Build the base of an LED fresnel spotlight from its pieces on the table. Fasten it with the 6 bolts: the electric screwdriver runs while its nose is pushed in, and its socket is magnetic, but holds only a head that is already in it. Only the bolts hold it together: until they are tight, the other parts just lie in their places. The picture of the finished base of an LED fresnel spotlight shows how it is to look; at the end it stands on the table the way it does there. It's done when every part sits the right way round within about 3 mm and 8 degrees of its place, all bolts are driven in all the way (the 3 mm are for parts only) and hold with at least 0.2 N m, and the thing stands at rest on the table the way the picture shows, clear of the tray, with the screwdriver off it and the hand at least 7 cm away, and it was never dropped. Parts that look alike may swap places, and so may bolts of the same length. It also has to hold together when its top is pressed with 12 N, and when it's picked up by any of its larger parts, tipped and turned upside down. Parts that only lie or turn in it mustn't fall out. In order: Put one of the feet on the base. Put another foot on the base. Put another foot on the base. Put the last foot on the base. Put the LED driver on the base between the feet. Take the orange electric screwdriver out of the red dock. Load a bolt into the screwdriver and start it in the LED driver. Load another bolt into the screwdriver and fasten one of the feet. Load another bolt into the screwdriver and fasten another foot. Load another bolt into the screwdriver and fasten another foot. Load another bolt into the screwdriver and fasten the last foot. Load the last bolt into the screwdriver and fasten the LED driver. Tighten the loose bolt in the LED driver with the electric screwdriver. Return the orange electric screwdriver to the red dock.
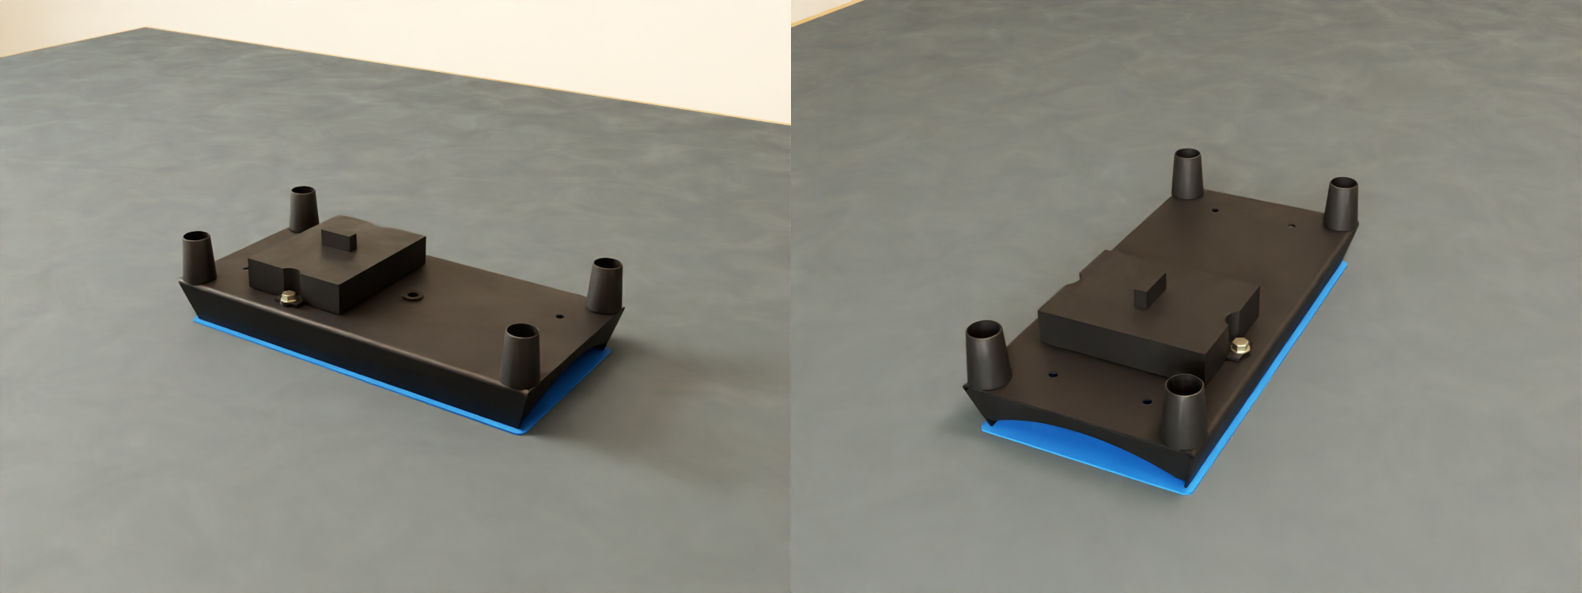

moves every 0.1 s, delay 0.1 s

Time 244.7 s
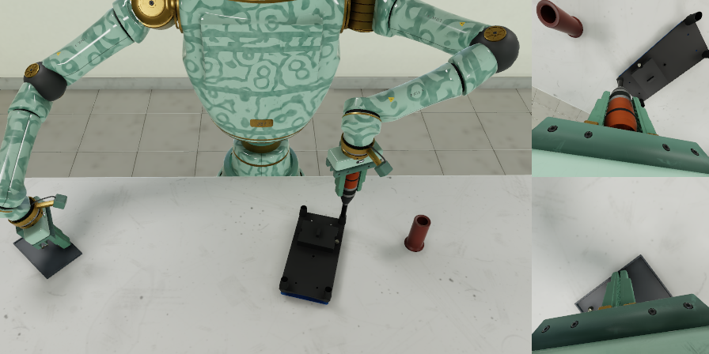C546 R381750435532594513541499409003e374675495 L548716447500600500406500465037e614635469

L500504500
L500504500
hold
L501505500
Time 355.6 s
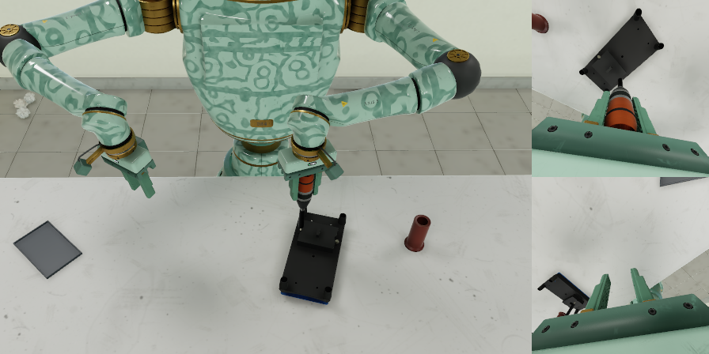C546 R433703436514599502417510555037e371644484 L521706435500600500406500466037e592639453

R452486506497475507500
R454486505498475506500
R458487505499477505500
R466488504499481504500
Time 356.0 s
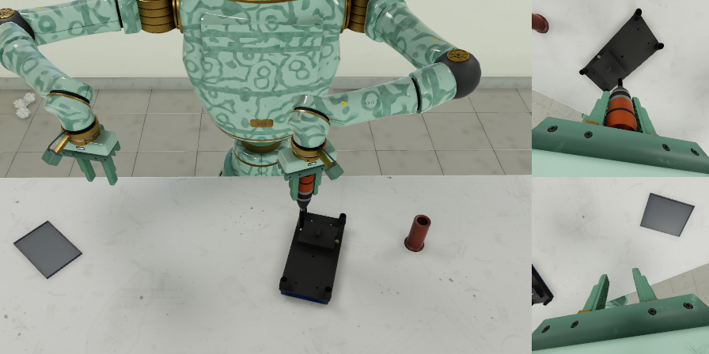C546 R412698439504600501402504520042e365642496 L521706435500600500406500466037e592639453

R476492503499487503500
R486495502500492502503
R494498501
R498499500500499501495
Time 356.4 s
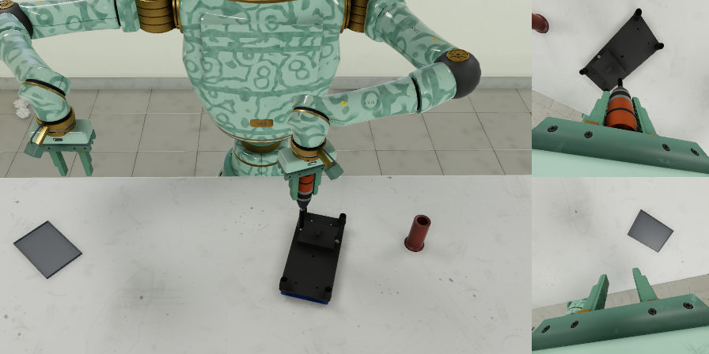C546 R400694440500600500400500498045e363641502 L521706435501600500406500466037e592639453

hold
hold
hold
hold
hold
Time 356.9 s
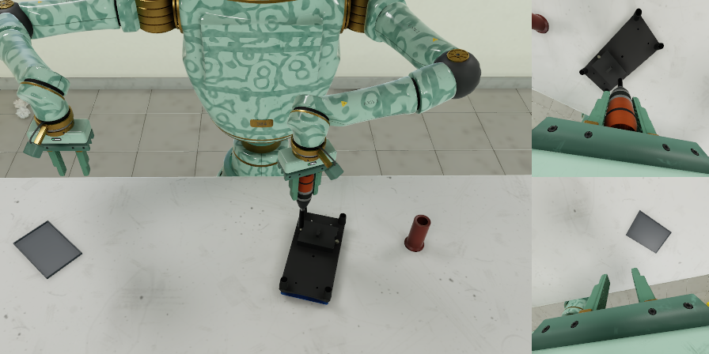C546 R400694440499600500400499497040e363641502 L521706435501600500406500466037e592639453

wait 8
L500500502
L499504505
L499507507
L500509506
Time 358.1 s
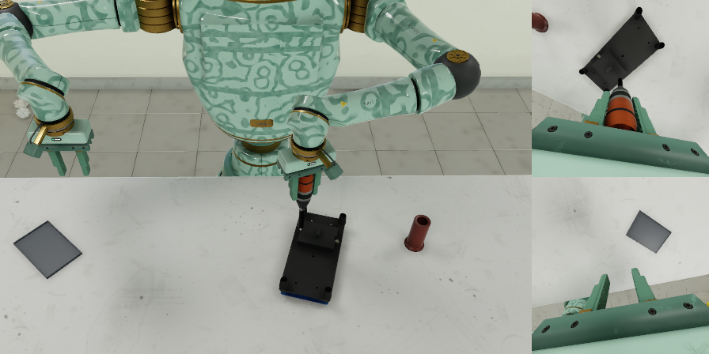C546 R400694440499600500400499497040e363641502 L521706436501600500406500466037e591640453

L500510504501500500500
L500509502
L500507501
L500505501
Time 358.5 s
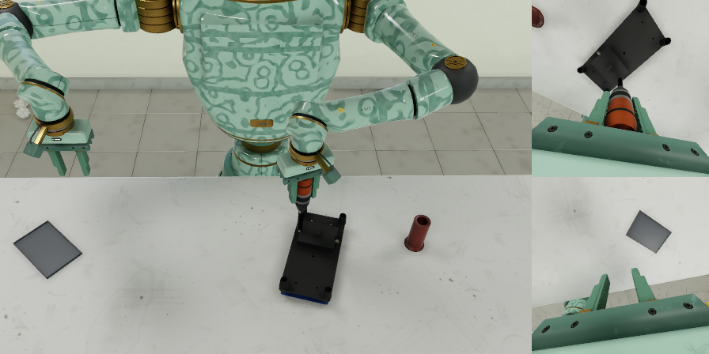C546 R400694440499600500400499497040e363641502 L521712438501600501406501466037e591642453

L500504500
hold
hold
L501501501
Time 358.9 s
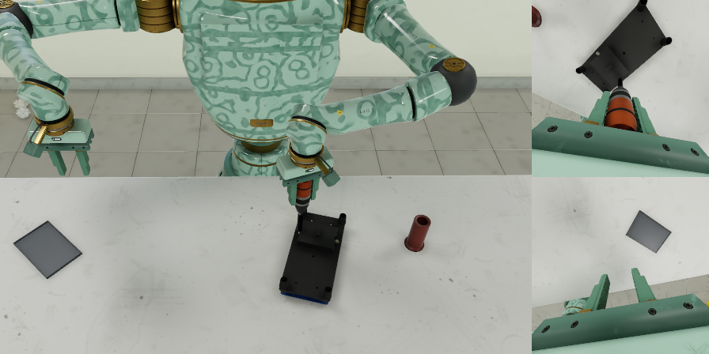C546 R400694440499600500400499497040e363641502 L521713438501600501406501466037e591643453

hold
hold
hold
hold
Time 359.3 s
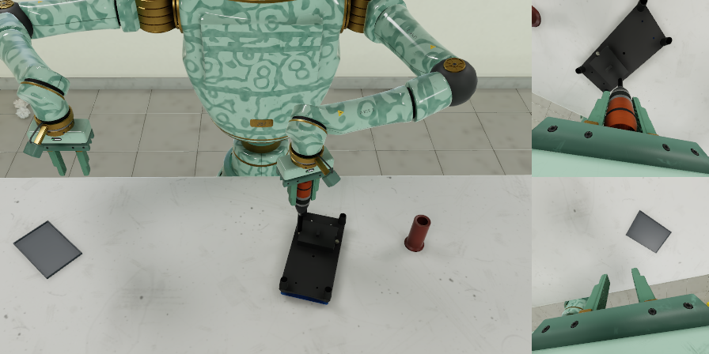C546 R400694440499600500400499497040e363641502 L521713438500600500406500466037e591643453

hold
L501500500
L501498500
L500499500
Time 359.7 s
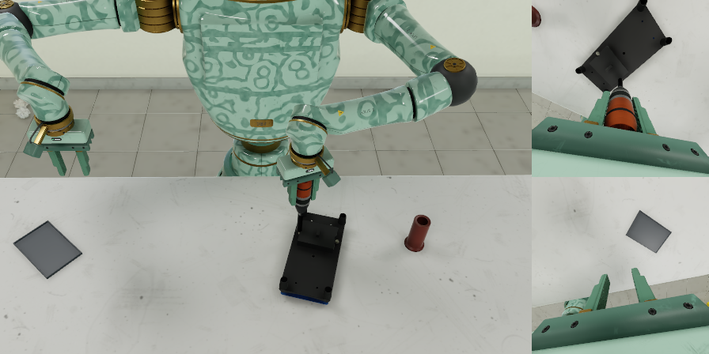C546 R400694440499600500400499497040e363641502 L521713438500600501406501466037e591643453

L500501500
hold
hold
hold
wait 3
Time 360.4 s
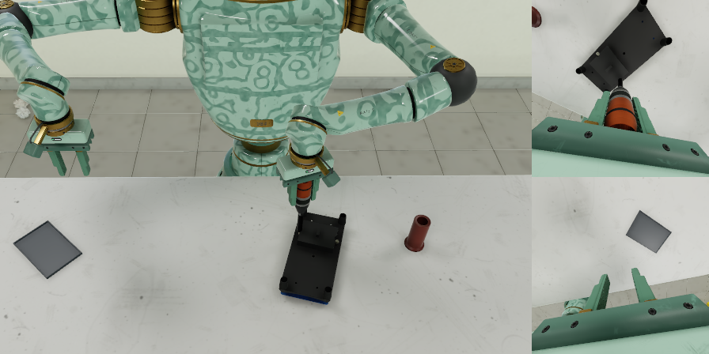C546 R400694440499600500400499497040e363641502 L521713437501600501406501466037e591643453

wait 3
L500500500
L500498500
L501499500
L501500501
hold
hold
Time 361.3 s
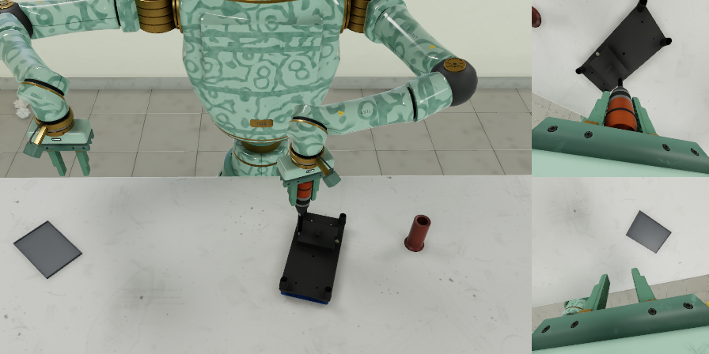C546 R400694440499600500400499497040e363641502 L521713437500600501406500466037e591643453

L500500500
hold
hold
hold
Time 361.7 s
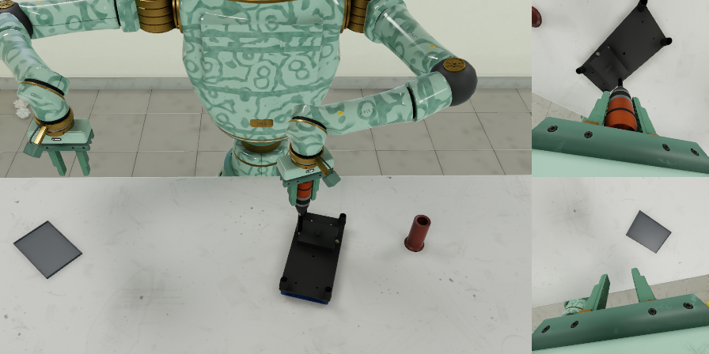C546 R400694440499600500400499497040e363641502 L521713437501600501406501466037e591643453

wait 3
L500500500
L499500500
L500500500
L501500499
L502500500
L501500502
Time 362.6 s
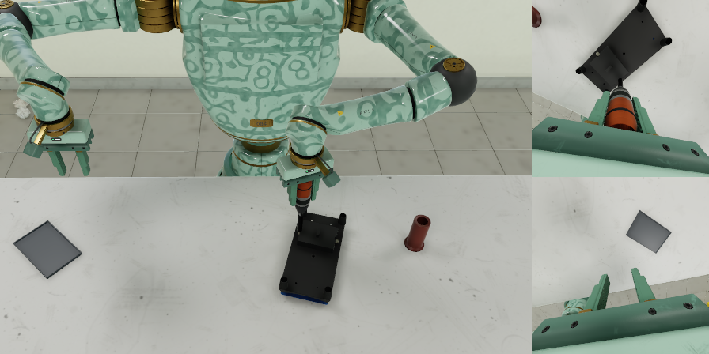C546 R400694440499600500400499497040e363641502 L521713437500600501406501466037e591643453

L499500502
L498500501
L499500499
L501500498
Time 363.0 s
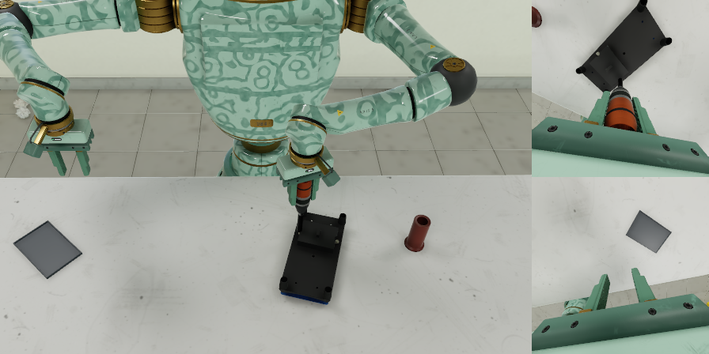C546 R400694440499600500400499497040e363641502 L521713438501600501406501466037e591643453

L502499500
L502499502
L501500503
L498500502
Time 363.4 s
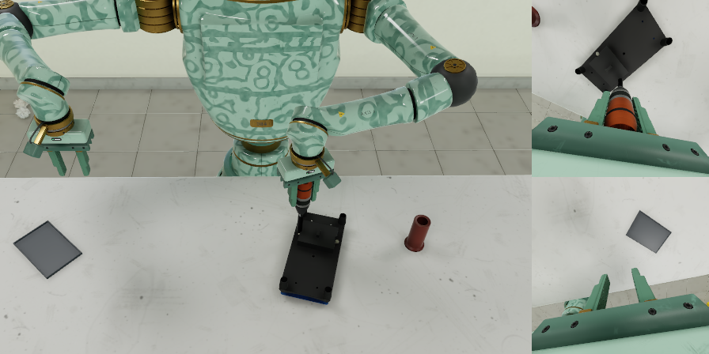C546 R400694440499600500400499497040e363641502 L521713437500600501406500466037e592644453

L498501499
L500501497
hold
L501499501
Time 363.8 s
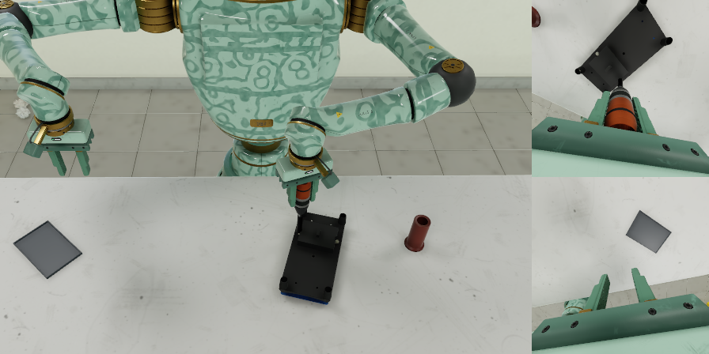C546 R400694440499600500400499497040e363641502 L521714437501600501406501466037e591644453

L501498503
hold
hold
hold
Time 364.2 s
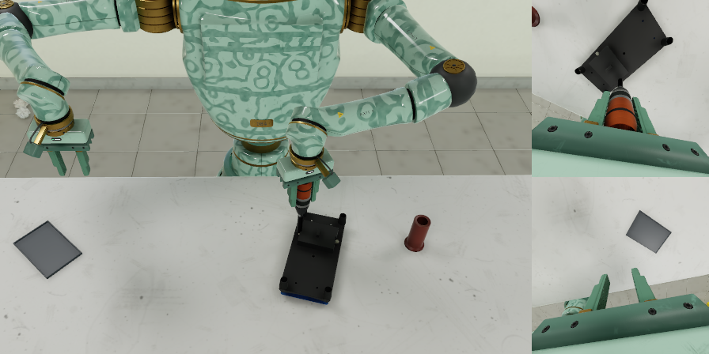C546 R400694440499600500400499497040e363641502 L521714437500600501406501466037e591644453

Le495480498
hold
hold
hold
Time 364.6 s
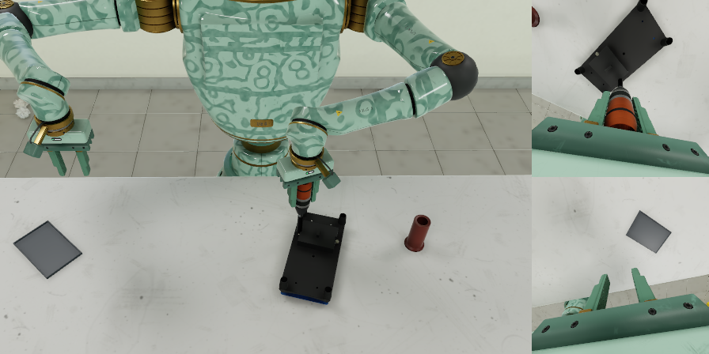C546 R400694440499600500400499497040e363641502 L521714437500600501406501466037e590639453

hold
L500499499
hold
L500500499
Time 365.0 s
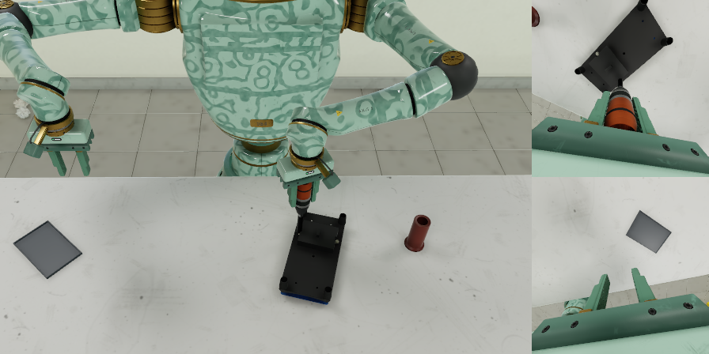C546 R400694440499600500400499497040e363641502 L521714437500600501406501466037e590639453

L501501499
hold
L500500500499500499500
hold
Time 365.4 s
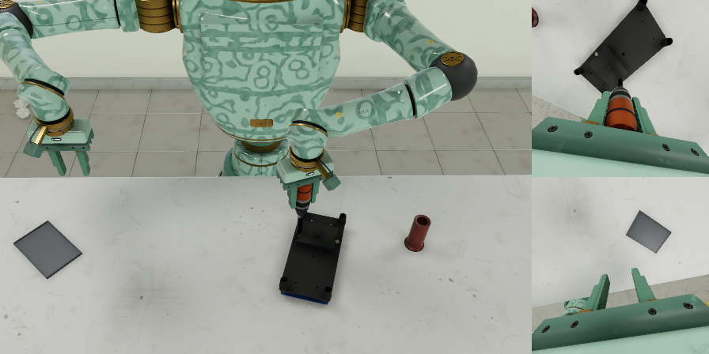C546 R400694440499600500400499497040e363641502 L521714437500600501406500466037e590640453

hold
L501501500
hold
hold
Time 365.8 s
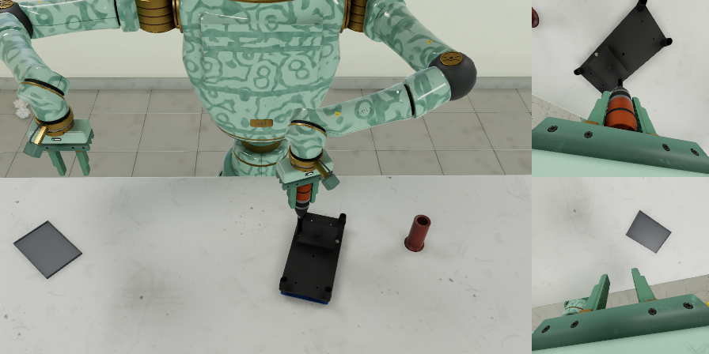C546 R400694440499600500400499497040e363641502 L521715437501600501406501466037e590640453

hold
hold
hold
hold
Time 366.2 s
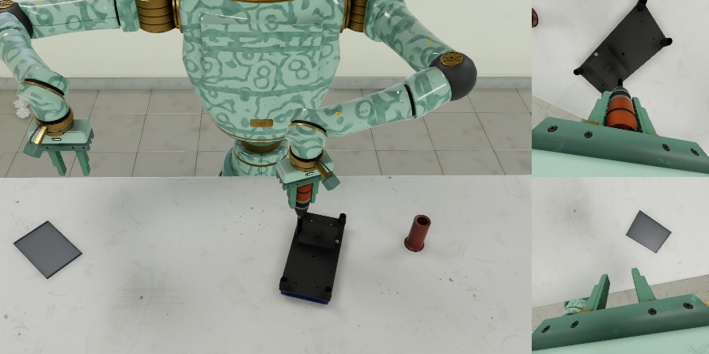C546 R400694440499600500400499497040e363641502 L521715437500600501406500466037e590640453

L501502500
L501503500
L501504500
hold
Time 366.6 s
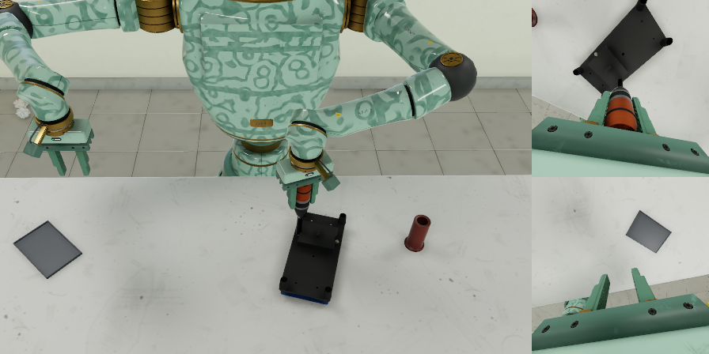C546 R400694440499600500400499497040e363641502 L521715437500600501406500466037e590640453

L501503500
L501504500
hold
L501504500
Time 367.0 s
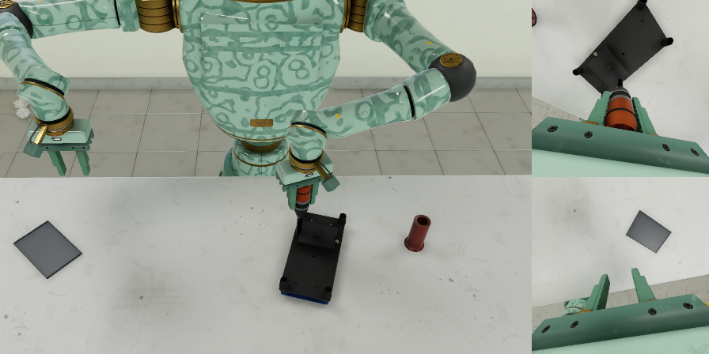C546 R400694440499600500400499497040e363641502 L520716437500600501406500466037e590640453

hold
L502504500
hold
L501504500
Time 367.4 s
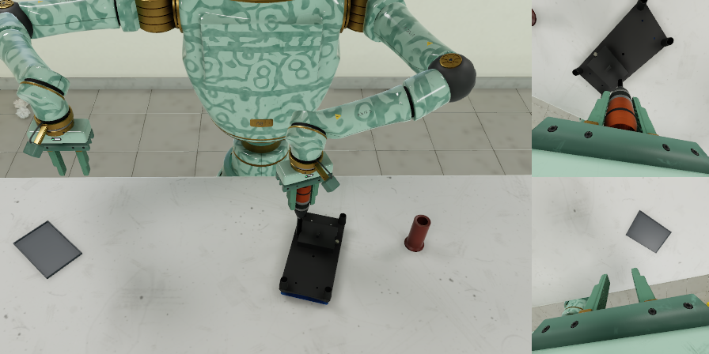C546 R400694440499600500400499497040e363641502 L521716437500600501406500466037e590641453

L501505500
hold
hold
hold
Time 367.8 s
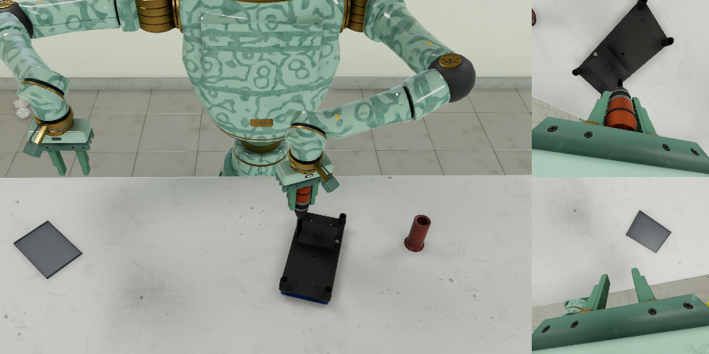C546 R400694440499600500400499497040e363641502 L520716437500600501406501466037e589641453

hold
hold
L502505500
hold
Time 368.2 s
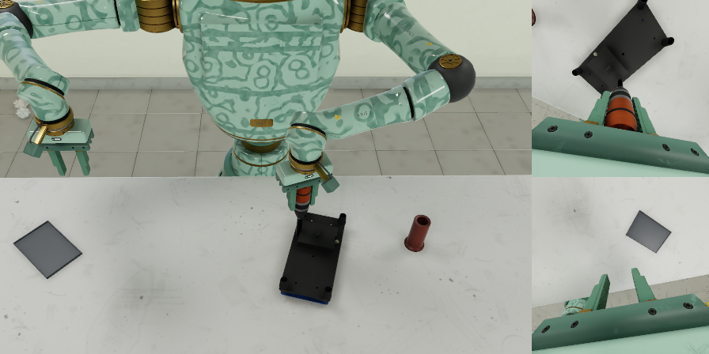C546 R400694440499600500400499497040e363641502 L520716437500600501406500466037e590641453

hold
hold
L501505500
hold
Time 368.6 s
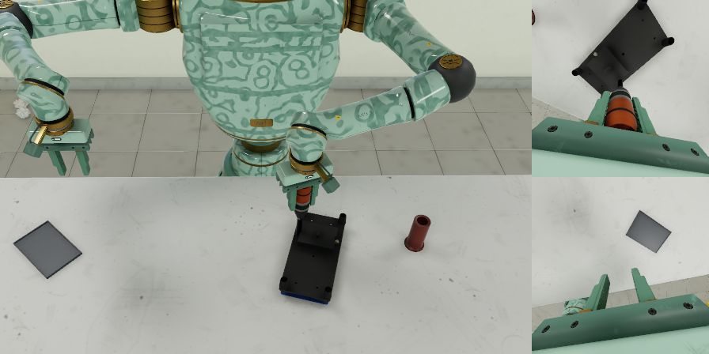C546 R400694440499600500400499497040e363641502 L521717437500600501406500466037e590641453

hold
hold
L502505500
hold
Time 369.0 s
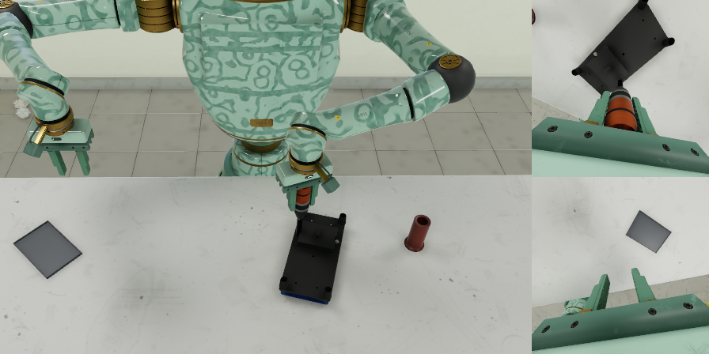C546 R400694440499600500400499497040e363641502 L520717437500600501406500465037e589641453

hold
hold
hold
hold
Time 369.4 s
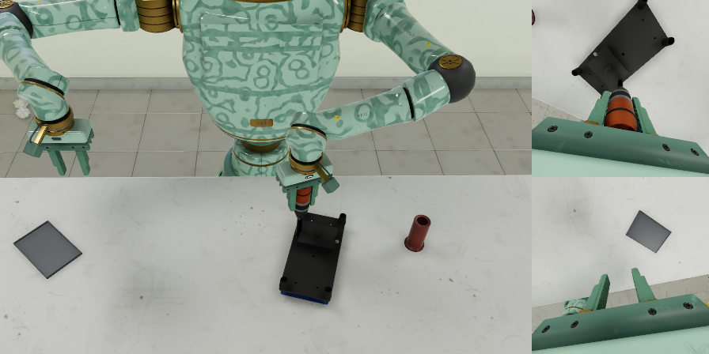C546 R400694440499600500400499497040e363641502 L520717437500600501406500466037e590641453

hold
hold
Le492481497
hold
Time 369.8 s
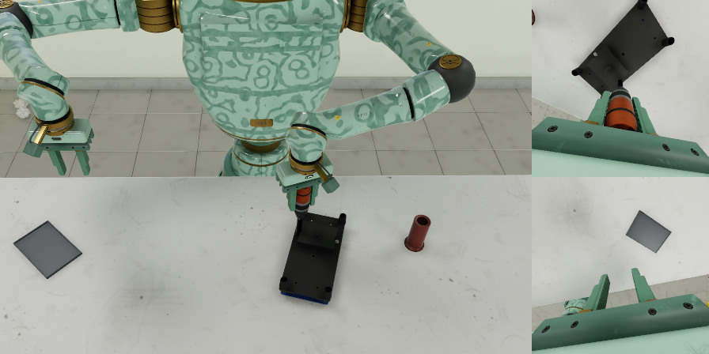C546 R400694440499600500400499497040e363641502 L520717437500600501406500466037e590641453

L501505500
hold
hold
L502501500
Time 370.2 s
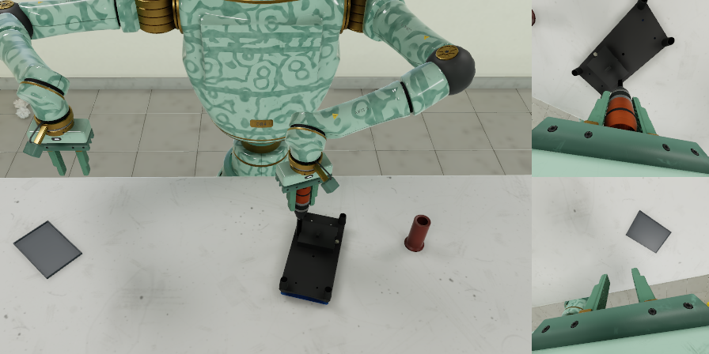C546 R400694440499600500400499497040e363642502 L520717437500600501406501466037e588636452

L502497500
L501492500
L501487500
L502477500
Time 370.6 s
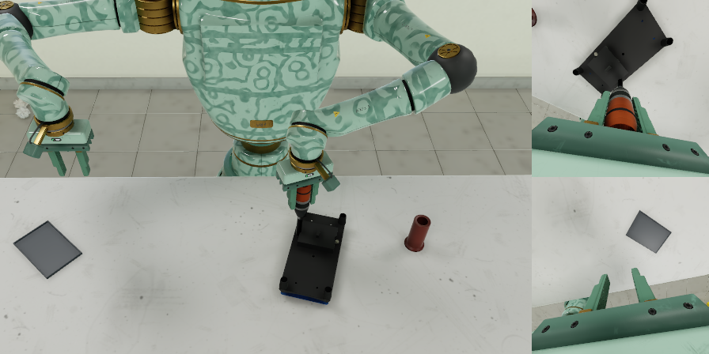C546 R400694440499600500400499497040e363642502 L521715437500600501406500466037e588635452

L503471500
L512477497
L523489492
L531498490
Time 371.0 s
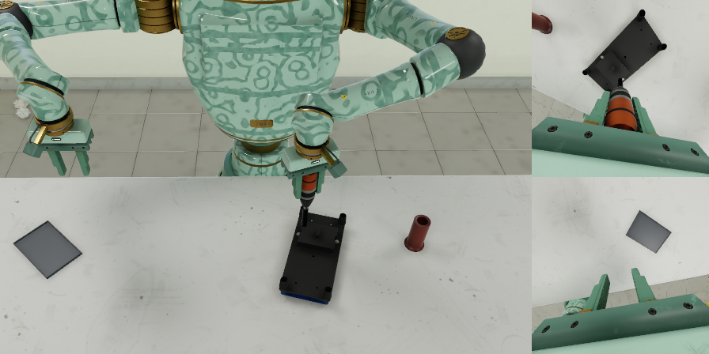C546 R400694440499600500400499497040e363642502 L524705436501600500406501466037e591628454

L532502489
L531502490
L530501491
L524500493
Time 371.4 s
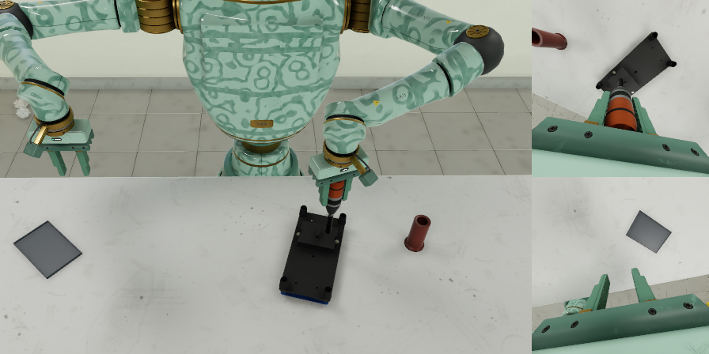C546 R400694440499600500400499497040e363642502 L538706431501600500406501466037e601630460

L517499495
L509499498
hold
hold
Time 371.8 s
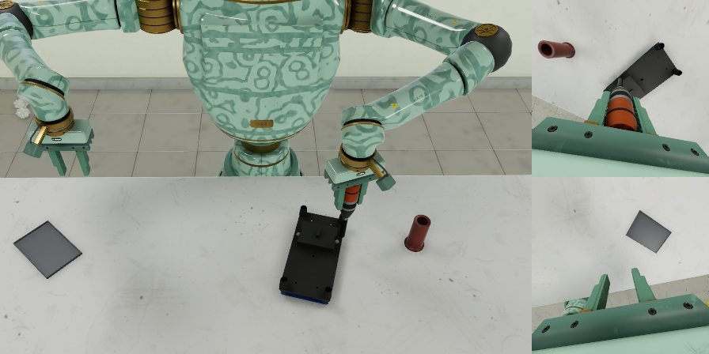C546 R400694440499600500400499497040e363642502 L545706429501600500406501466037e607631463

hold
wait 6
L499501502
L498506504
L497509505
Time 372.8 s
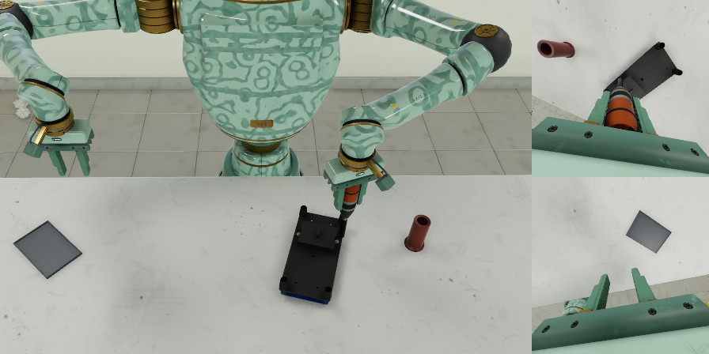C546 R400694440499600500400499497040e363642502 L544707429501600500406501466037e606631463

L497510505500500501500
L497509504
L499507502
L500504501
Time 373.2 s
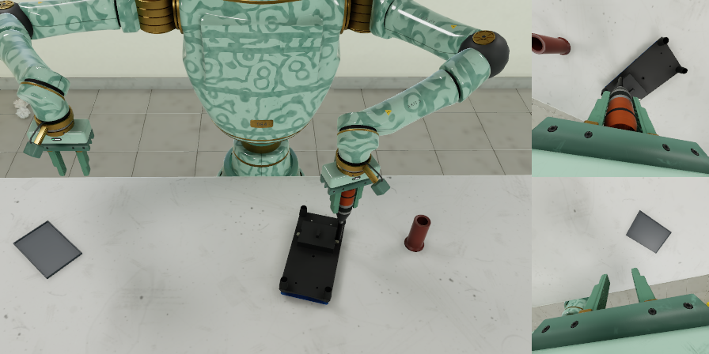C546 R400694440499600500400499497040e363642502 L543712431500600500406500466037e606634462

L500501501
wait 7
L500499500
L500500500
L500501500
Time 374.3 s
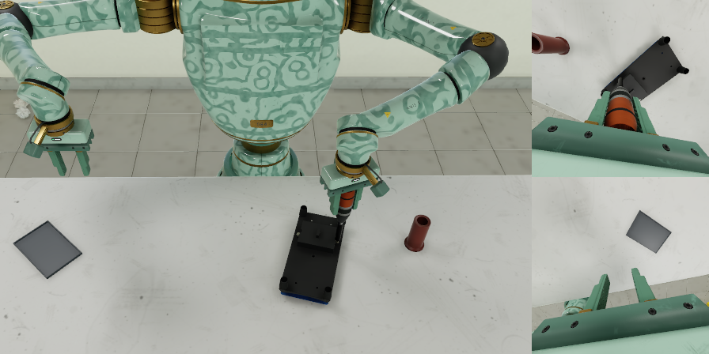C546 R400694440499600500400499497040e363642502 L543713431500600500406500466037e606635462

L500502501
L500502501
L500501501
L500500500
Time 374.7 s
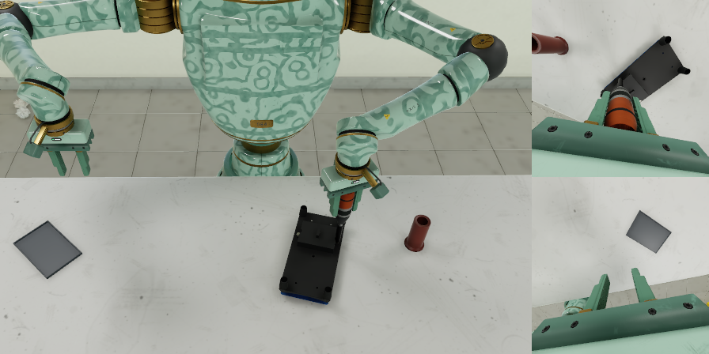C546 R400694440499600500400499497040e363642502 L543714431500600500406500466037e606636462

hold
hold
hold
hold
